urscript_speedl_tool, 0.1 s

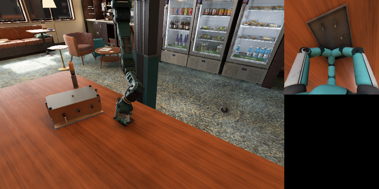R -101 616 718, -3 100 -6, 100 3 -5, 0, tips 0 -8 136, 7 4 135, -7 4 135. Base. Camera 616, 0 50 87, 100 -1 0

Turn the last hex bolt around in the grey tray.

speedl(in_tool([-0.001, 0.004, -0.015, 0.00, 0.00, 0.00]), a=5)
rq_move(254)
set_thumb([0.000, 0.000, 0.000])
set_index([0.000, 0.000, 0.000])
set_middle([0.000, 0.000, 0.000])
set_base([0.000, 0.000, 0.00])
